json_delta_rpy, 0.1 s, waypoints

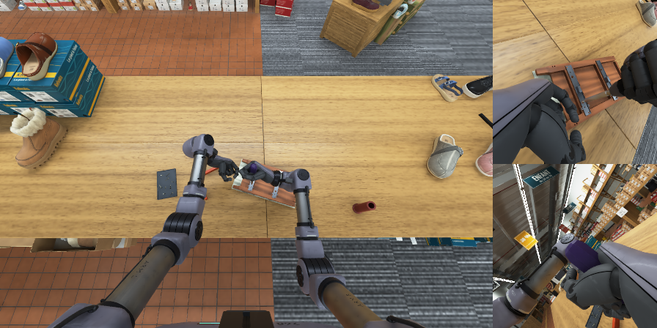R 413 29 990, -46 89 8, 89 44 14, 0, tips 35 64 103, 21 39 66, 5 38 66, -11 33 63, -26 31 60. L 441 61 868, -80 -40 -44, -60 53 60, 3, tips 16 -33 109, 22 -60 110, 5 -43 74, -11 -40 66, -27 -38 59. Base. Head 0 69. Camera 216 0 1645, 36 0 -93, 0 -100 0

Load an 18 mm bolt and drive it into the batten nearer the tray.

{"right": {"position": {"x": -0.3, "y": -0.1, "z": 5.6}, "rotation": {"roll": 0.2, "pitch": -0.3, "yaw": 0.0}, "thumb": {"thumb_x": -0.4, "thumb_y": 1.7, "thumb_z": -1.1}, "index": {"index_x": 1.0, "index_y": 6.6, "index_z": -7.0}, "middle": {"middle_x": 0.0, "middle_y": 9.0, "middle_z": -8.9}, "ring": {"ring_x": -1.0, "ring_y": 7.1, "ring_z": -10.7}, "little": {"little_x": -2.0, "little_y": 8.8, "little_z": -13.2}}, "left": {"position": {"x": -0.1, "y": -0.1, "z": 0.1}, "grip": 0.02, "thumb": {"thumb_x": 0.1, "thumb_y": -0.8, "thumb_z": 0.0}, "index": {"index_x": 0.4, "index_y": 0.0, "index_z": 0.0}, "middle": {"middle_x": 0.0, "middle_y": 0.0, "middle_z": 0.1}, "ring": {"ring_x": -0.3, "ring_y": -0.6, "ring_z": -0.7}, "little": {"little_x": -0.3, "little_y": 0.2, "little_z": -0.2}}, "base": {"forward": -0.2, "left": 0.5, "turn_left": 0.0}, "head": {"pan": 0.3, "tilt": 0.0}}
